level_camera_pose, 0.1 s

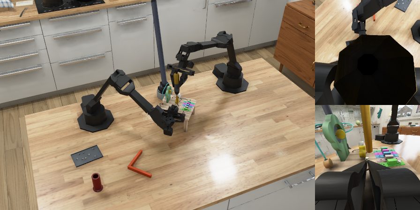R 87 1195 1459, 32 23 92, 94 2 -33, 2. L 87 1041 1456, -23 89 -40, -84 2 54, 28. Camera 1310, -1 63 78, 100 1 0
R522799615532523592594502467002 L522760614477589460416502554028

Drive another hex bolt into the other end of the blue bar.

R522799615532523592594502467000 L520760615478588459414502551023
